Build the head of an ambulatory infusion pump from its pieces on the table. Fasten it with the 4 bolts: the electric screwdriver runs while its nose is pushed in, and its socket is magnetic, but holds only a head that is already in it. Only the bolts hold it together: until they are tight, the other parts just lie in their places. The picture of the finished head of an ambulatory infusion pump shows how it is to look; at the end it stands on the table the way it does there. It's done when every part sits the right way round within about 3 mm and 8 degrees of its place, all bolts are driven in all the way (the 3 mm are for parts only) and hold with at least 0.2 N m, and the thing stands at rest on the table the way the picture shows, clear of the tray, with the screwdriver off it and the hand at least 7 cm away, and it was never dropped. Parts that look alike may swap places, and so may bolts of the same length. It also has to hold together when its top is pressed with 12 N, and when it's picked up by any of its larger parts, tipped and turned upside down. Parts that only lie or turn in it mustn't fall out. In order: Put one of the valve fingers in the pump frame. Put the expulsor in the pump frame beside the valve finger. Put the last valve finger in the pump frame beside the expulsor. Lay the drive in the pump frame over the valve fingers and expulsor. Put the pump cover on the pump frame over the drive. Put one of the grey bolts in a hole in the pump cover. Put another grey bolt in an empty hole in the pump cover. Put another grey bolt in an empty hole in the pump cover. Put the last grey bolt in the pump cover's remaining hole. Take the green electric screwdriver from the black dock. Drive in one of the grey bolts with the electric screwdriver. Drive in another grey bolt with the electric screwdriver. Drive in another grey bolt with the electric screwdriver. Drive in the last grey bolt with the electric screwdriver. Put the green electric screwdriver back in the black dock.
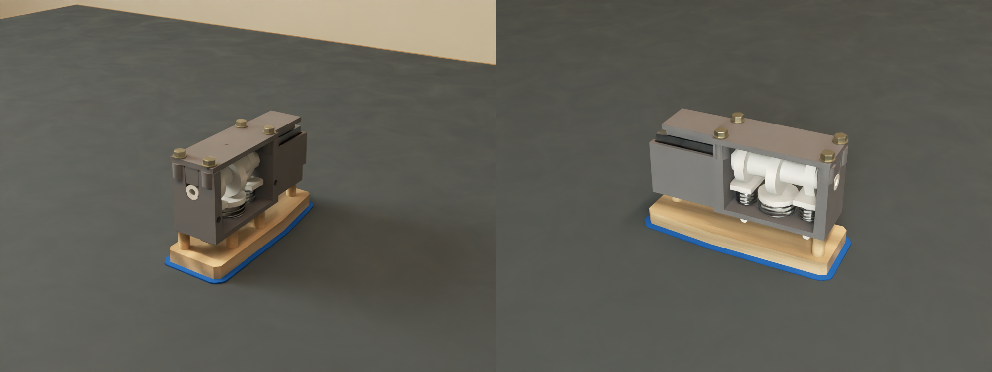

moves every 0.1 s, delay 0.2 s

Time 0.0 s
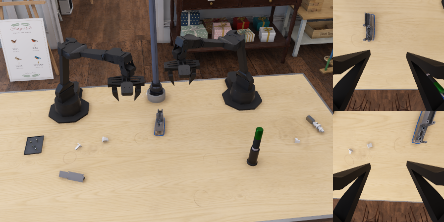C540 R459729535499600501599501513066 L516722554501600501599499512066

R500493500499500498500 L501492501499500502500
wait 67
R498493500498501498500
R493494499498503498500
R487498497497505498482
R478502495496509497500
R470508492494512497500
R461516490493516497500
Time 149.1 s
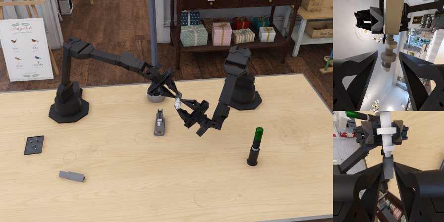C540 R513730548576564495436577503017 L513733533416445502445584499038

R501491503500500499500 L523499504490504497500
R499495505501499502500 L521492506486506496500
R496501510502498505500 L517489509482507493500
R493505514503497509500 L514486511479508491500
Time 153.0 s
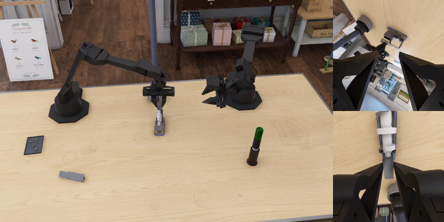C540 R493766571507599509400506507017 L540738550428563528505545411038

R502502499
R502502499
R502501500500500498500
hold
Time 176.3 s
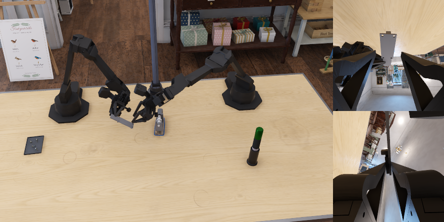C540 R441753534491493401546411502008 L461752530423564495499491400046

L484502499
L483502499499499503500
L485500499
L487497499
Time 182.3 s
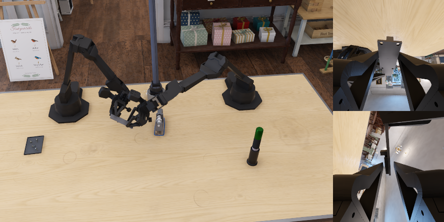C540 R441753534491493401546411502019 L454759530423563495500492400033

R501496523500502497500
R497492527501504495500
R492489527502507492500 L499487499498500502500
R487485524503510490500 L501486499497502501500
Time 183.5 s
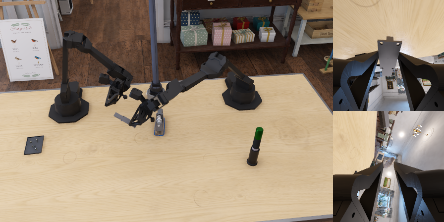C540 R428747550458511410523405477019 L459760533429570504478483404033

R476491488508520483500 L516473510489519496500
R476492486507519482500 L513478508491516497500
R477493484506519481500 L510482507493514497500
R477493483505519481500 L508487506494512497500
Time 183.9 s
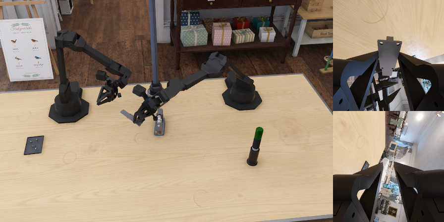C540 R419745547442527423503406465019 L465761538439578513454478414033

R478493482504519481500 L509491507494514496500
R478492482503519481500 L511494509494517495500
R478492482502518480500 L514495512493520494500
R478492482501518480500 L516494513493522493500
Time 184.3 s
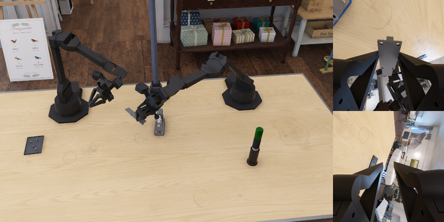C540 R411744542433542439479410461019 L468760540446582517440477423033

R479492481500518480500 L517493514493523493500
R479492480500519480500 L517493514494523492500
R480493477499519480500 L517493514495523492500
R480495473498518480500 L518493514495523492500
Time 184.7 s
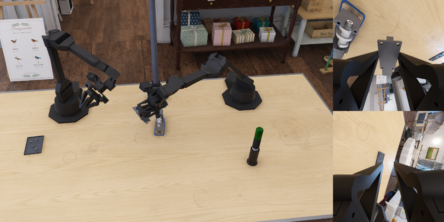C540 R403744536431556454456417466019 L474761544459588524421479442033

R481498466498518480500 L518493514496524493500
R482502459497517480500 L519494513496524493500
R482504452496517481500 L519495513497523493500
R483506448495517482500 L519495513498523492500
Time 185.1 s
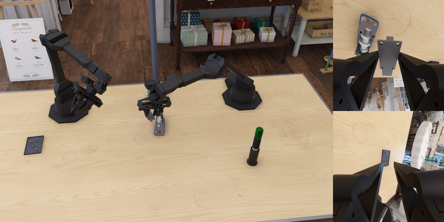C540 R396744527435569468435428477019 L481762548475592529407486466033

R484506449494516483500 L517496512499521493500
R485504454494515484500 L515500512500518493500
R488502462494512487500 L512503509500513495500
R491499471494509490500 L507507506499509497500
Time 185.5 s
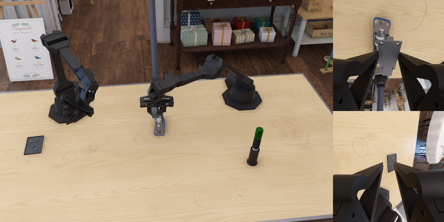C540 R390747512444579477419441493019 L487763552492594533401495490033

R495498479 L504510503
R499496487496503496500 L501509502
R501496492 L500501500
L499488499497501504500
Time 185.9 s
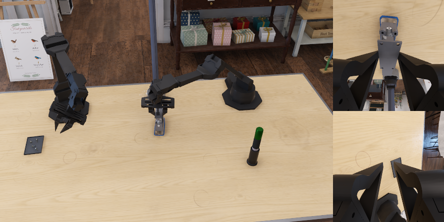C540 R387749505449584479414449503019 L490767554499594533400499500033

L498480499
L498478499497500505500
hold
hold
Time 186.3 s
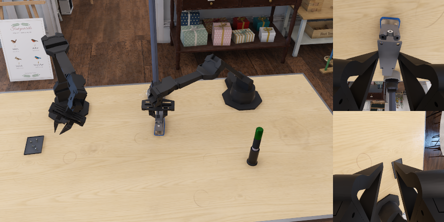C540 R387749504450584479414450505019 L490770554500594533400500501033

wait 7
L498480499
L498481499
L498483499
L498484499
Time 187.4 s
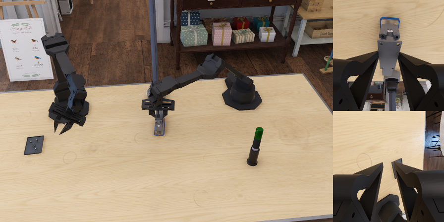C540 R387749503450584479414450505019 L490769554500594533400499501033

L498485499
L497484500
L497483500
hold
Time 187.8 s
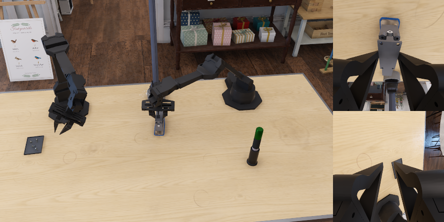C540 R387749503450584479414450505019 L490771554500594533400500500033

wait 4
L497481500
L497482500
L497484500
L497488500
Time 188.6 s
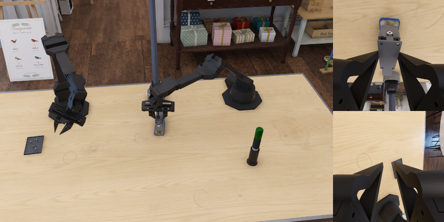C540 R387749503450584479414450505019 L490771554499594533400499500033

L498496501498500502500
L499501501499500501500
L498499501
hold
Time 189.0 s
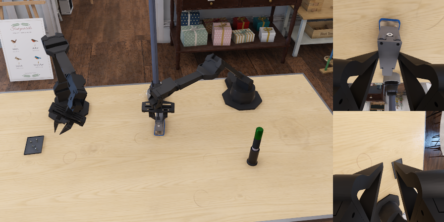C540 R387749503450584479414450505019 L490773554500594533400500500033

hold
hold
L498496501499501501514
L498496501499501501509
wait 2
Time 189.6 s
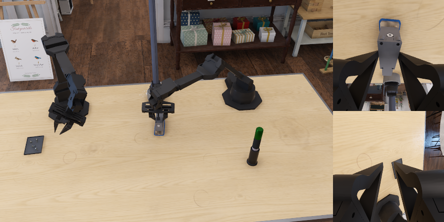C540 R387749503450584479414450505019 L490773554500594533400500500042

hold
L498496500
hold
hold
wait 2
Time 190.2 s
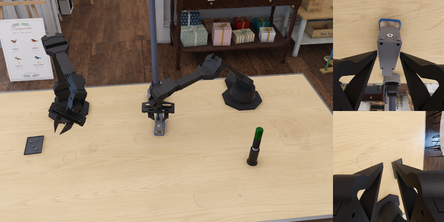C540 R387749503450584479414450505019 L490774554500594533400500500042

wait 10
R500495497 L498494500
R498495499497503498500 L498490498499500502500
R496495502495507496540 L498486496
R492497504493513494540 L498479496499499502500
R489499506491519492540 L498474496
R485500508488525490532 L499473497
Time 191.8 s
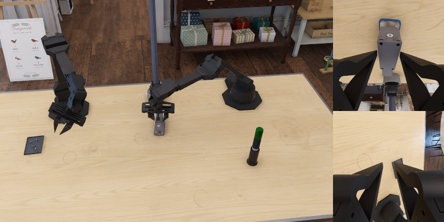C540 R387749504450585480413451509029 L490773554500594533400500501042

R483502509487530488500 L499476498
R482503509486533487500 L499482499
R481504509486535487500
R482504509486536487500
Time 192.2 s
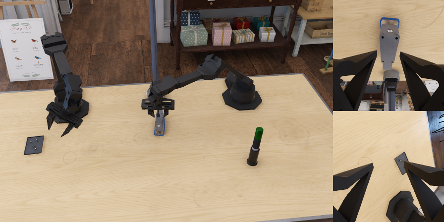C540 R382752506454587485416463539065 L490767554500594533400500500042

R482504510486536488500
R483505510487537489500
R483505510487537489500 L498491498
R483505509487537489500
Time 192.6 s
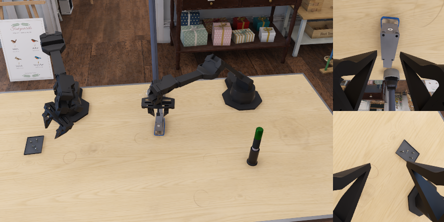C540 R377755509460591490433478571066 L490767554500594533400500500042

R482504509487537490500
R482504508487537490500
R483505508487537491500
R483505508488537491500
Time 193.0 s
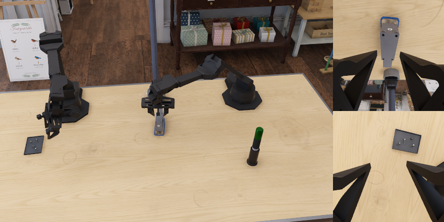C540 R371759512467594495473496596066 L490766554500594533400500500042

R484505508488538491500
R484504508489538491500
R484504508489538492500
R484505508489538492500
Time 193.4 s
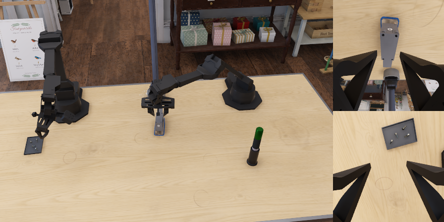C540 R365762515475597497517508598066 L490766554500594533400500500042

R484505508489538492500
R483505507489538493500
R483505507490539493500
R483505507490539493500
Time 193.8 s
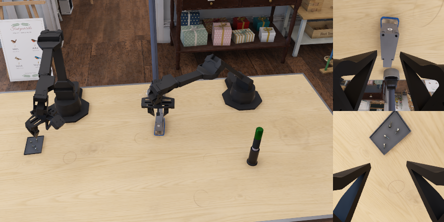C540 R360765518482598497558513581066 L490766554500594533400500500042

R483504507491539493500
R483504507491539493500
R483504507491539493500
R483504506491539493500
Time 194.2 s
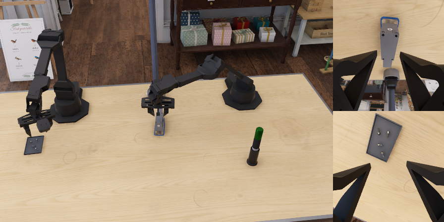C540 R354769520487599496588513546066 L490766554500594533400500500042

R483505506491539494500
R483505506491538494500
R484505506492536494500
R486503505492533495500
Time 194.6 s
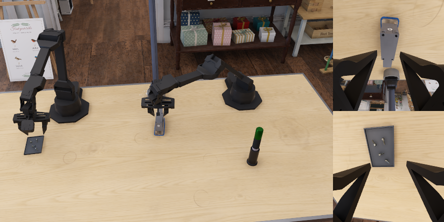C540 R349772523492599493600508502066 L490766554500594533400500500042

R488502504493528496500
R491500503494521497500
R493499501496514498500
R496497500497508499500
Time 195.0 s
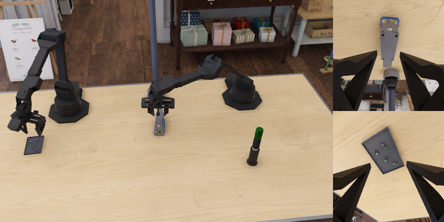C540 R345774525495599490594501466066 L490766554500594533400500500042

hold
hold
hold
hold
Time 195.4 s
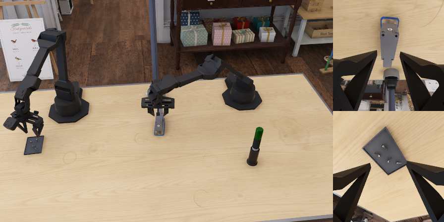C540 R344775526496599489591499457066 L490766554500594533400500500042

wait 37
R498496498498502500500
R497497496499503500500
R496498495500506499460
R496500493501509498460
R494500492502512496460
R493501491502516495461
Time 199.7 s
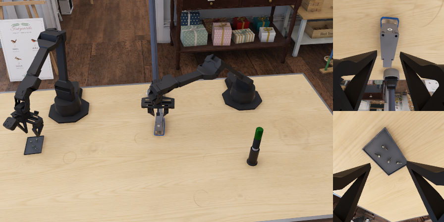C540 R343775525497599490589498454060 L490766554500594533400500500042

R492502491503519494500
R492503491503521494500
R493503491504522494500
R493503490504522494500
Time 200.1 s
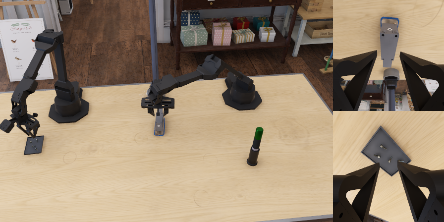C540 R342777524501600494579496439024 L490766554500594533400500500042

R492503490504522494500
R492503490504521494500
R492503491504520495500
R493502491504517495500
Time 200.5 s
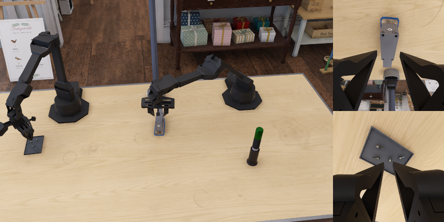C540 R340780522507600499561495421016 L490766554500594533400500500042

R494501492503514496500
R495499493502510497500
R496498494500507499500
hold
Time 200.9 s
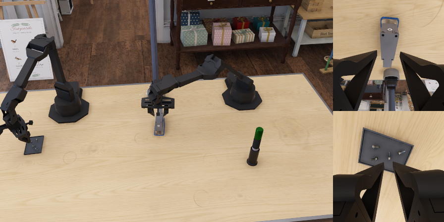C540 R339782521513599503545497411016 L490766554500594533400500500042

hold
hold
hold
hold
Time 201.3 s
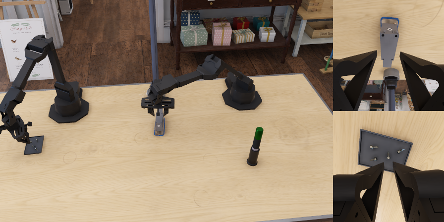C540 R339782520514599504541498409016 L490766554500594533400500500042

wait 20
R498499497499501500500
R500504498
R503510499
R504517500
R505520501
R505518501
